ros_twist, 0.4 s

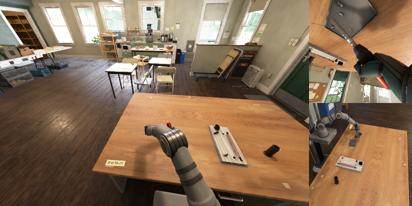R 546 69 129, 21 -95 25, 51 -11 -85, 0, tips 31 55 85, 17 30 60, 5 29 59. Base. Camera 27 171 732, 80 11 -59, 13 -99 0

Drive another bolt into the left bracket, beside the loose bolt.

twist: {linear: {x: 0.019, y: 0.051, z: -0.072}, angular: {x: 0.04, y: 0.17, z: 0.18}}
gripper: {position: 0.000}
thumb: {thumb_x: -0.002, thumb_y: 0.001, thumb_z: 0.000}
index: {index_x: -0.001, index_y: 0.000, index_z: 0.002}
middle: {middle_x: 0.000, middle_y: 0.000, middle_z: 0.000}
cmd_vel: {linear: {x: 0.000, y: 0.000}, angular: {z: 0.000}}
